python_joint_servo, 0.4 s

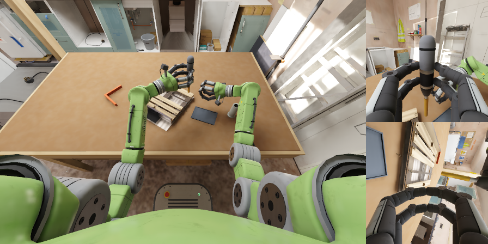R joints 14 8 41 61 101 -107 -44, 636 -98 889, 38 85 -37, -1 40 92, 0, tips 18 -7 129, 18 4 129, -18 6 130, -18 -7 130. L joints -4 -23 75 62 87 -63 48, 613 -29 1031, 60 -80 0, -80 -60 0, 23, tips 18 19 146, 18 -20 146, -18 -20 146, -18 19 145. Torso joints 578. Base. Head 0 58. Camera 103 -1 1410, 53 0 -85, 0 -100 0
right.servo_j([0.242, 0.138, 0.716, 1.061, 1.754, -1.868, -0.766])
right.gripper.move(0.000)
right.move_thumb(0.018, -0.007, 0.129)
right.move_index(0.018, 0.004, 0.129)
right.move_middle(-0.018, 0.006, 0.130)
right.move_ring(-0.018, -0.007, 0.130)
left.servo_j([-0.066, -0.397, 1.315, 1.087, 1.521, -1.095, 0.840])
left.gripper.move(0.023)
left.move_thumb(0.018, 0.019, 0.146)
left.move_index(0.018, -0.020, 0.146)
left.move_middle(-0.018, -0.020, 0.146)
left.move_ring(-0.018, 0.019, 0.145)
torso.move(0.578)
base.move(0.000, 0.000, 0.000)
head.move(0.000, 1.011)

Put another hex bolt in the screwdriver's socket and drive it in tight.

right.servo_j([0.248, 0.132, 0.708, 1.076, 1.767, -1.862, -0.818])
right.move_thumb(0.018, -0.001, 0.126)
right.move_index(0.018, -0.005, 0.123)
right.move_middle(-0.018, -0.004, 0.123)
right.move_ring(-0.018, 0.004, 0.123)
left.servo_j([-0.080, -0.402, 1.327, 1.092, 1.498, -1.080, 0.854])
left.gripper.move(0.008)
left.move_thumb(0.019, -0.011, 0.130)
left.move_index(0.019, 0.024, 0.119)
left.move_middle(-0.017, 0.024, 0.118)
left.move_ring(-0.017, -0.023, 0.119)
